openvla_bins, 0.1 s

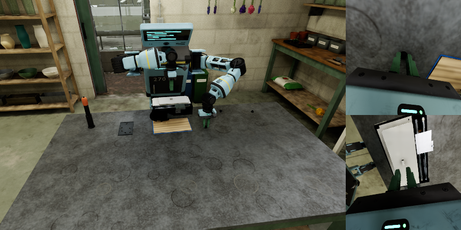R -10 -174 1290, 0 85 53, 13 53 -84, 16. L 228 72 1395, 0 84 54, -99 7 -10, 15. Base. Camera 1593, 0 -84 -54

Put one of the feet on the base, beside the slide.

128 128 127 129 131 123 37 128 127 127 128 128 128 23 128 128 128
